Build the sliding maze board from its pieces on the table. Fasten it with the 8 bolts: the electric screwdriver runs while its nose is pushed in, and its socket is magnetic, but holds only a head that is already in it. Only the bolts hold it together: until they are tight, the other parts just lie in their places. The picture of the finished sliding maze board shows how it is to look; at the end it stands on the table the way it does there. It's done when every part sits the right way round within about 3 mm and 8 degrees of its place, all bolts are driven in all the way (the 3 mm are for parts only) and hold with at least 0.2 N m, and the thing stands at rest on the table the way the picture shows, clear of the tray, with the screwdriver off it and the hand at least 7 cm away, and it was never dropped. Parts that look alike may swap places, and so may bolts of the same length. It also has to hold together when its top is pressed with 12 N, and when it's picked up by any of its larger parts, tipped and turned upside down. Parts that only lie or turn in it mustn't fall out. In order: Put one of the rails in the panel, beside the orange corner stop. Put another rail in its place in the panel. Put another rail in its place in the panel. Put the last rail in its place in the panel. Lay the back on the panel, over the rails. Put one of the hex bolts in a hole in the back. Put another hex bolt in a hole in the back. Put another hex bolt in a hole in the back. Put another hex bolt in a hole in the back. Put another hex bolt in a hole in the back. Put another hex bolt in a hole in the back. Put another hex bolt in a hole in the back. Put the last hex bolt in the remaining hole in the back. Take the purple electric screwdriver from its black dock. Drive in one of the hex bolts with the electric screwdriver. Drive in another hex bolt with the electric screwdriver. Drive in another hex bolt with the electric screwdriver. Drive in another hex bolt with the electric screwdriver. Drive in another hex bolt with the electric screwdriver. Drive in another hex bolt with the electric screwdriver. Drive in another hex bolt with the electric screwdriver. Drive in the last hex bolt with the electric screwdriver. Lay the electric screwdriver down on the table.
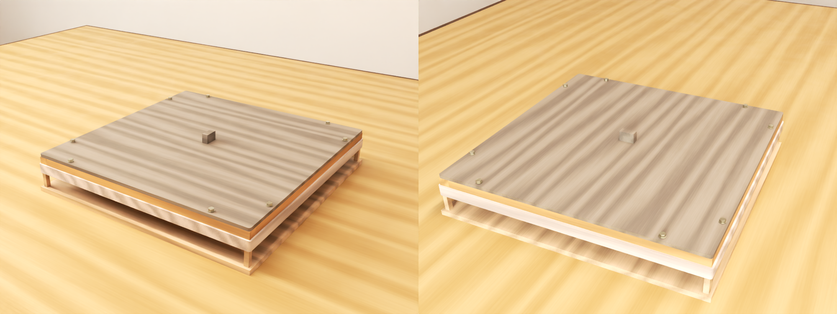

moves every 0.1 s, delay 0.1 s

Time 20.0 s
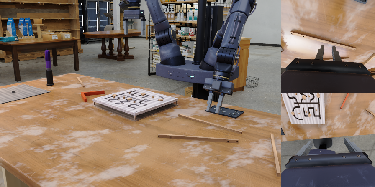C516 R490529634500600500423500563110e510459709 L573599512476593473588509454026e614488574

L504500495507483501500
L504501495507483500500
L504500496507483500500
L503500496507483501500
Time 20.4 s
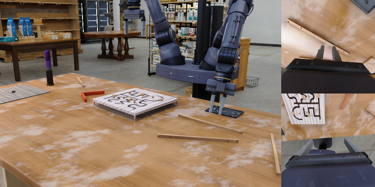C516 R490529634500600500423500563110e509459709 L575599509481596479597514480026e610489574

L504500496506483501500
L504501496506483500500
L503501497506483499500
L504501496506483499500
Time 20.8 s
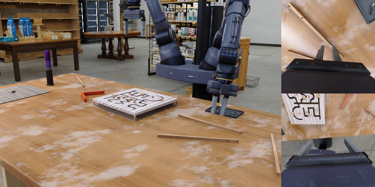C516 R490529634500600500423500563110e510459709 L576600507486598484599515507026e606492572

L504501496506483499500
L503502496505483499500
L503502496505483499500
L505502496505482498500
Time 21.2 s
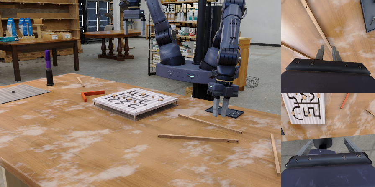C516 R490529634500600500423500563110e510459709 L577601505491599490593512534026e601496571

L505503496505482498500
L504503496504483498500
L504504496504482498500
L504505495504482498500
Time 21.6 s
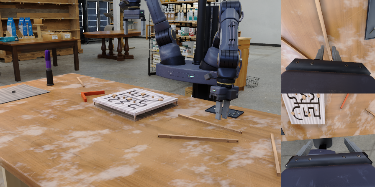C516 R490529634500600500423500563110e510459709 L579602503496600495581506559026e598501569

L504507496504485498500
L503511497503488498500
L502514498501492498500
L501515500
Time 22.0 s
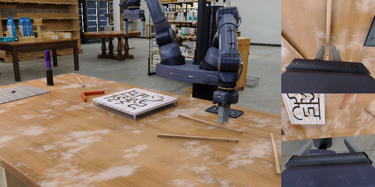C516 R490529634500600500423500563110e510459709 L581607501500600500567500575026e595508567

L500510501
L500505501
hold
hold
